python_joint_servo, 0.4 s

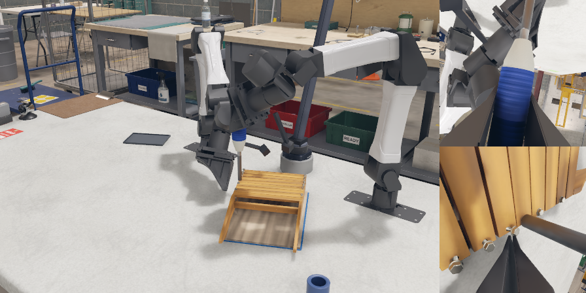R joints 50 -11 145 11 109 105, 291 -47 42, 61 21 -77, 66 41 63, 3. L joints 38 -5 104 37 42 -34, 280 -12 217, -9 -88 -48, 100 -8 -4, 37. Camera 1151 657 618, -71 -59 -38, -64 77 -2
right.servo_j([0.879, -0.190, 2.525, 0.187, 1.910, 1.830])
right.gripper.move(0.003)
left.servo_j([0.663, -0.093, 1.818, 0.639, 0.730, -0.601])
left.gripper.move(0.037)

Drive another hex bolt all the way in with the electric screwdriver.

left.servo_j([0.663, -0.121, 1.815, 0.638, 0.730, -0.600])
left.gripper.move(0.027)
